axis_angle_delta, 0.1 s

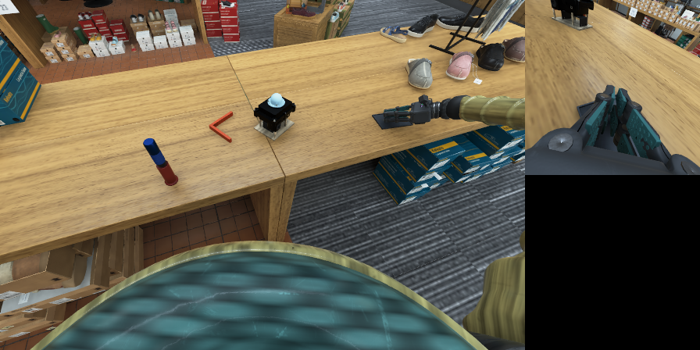R 923 -505 39, 36 80 -49, 91 -41 0, 6. Base. Camera 124 2 655, 59 3 -81, 6 -100 0

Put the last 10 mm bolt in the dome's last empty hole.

position: 0.0 0.0 0.8; rotation: -0.48 0.55 0.68 0.1; gripper: 0.6
base: 0.0 0.0 0.0
